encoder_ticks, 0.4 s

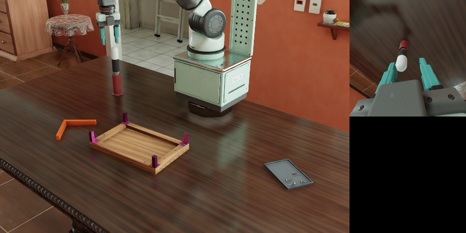R joints 18 39 -62 113 -137 -56 16, 193 -412 268, 1 2 -100, 89 -45 0, 50. Camera 1365 983 815, -67 -58 -46, -65 76 0
2253,2487,1347,3332,488,1408,2227,50

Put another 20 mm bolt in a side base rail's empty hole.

2199,2512,1421,3281,501,1376,2260,50
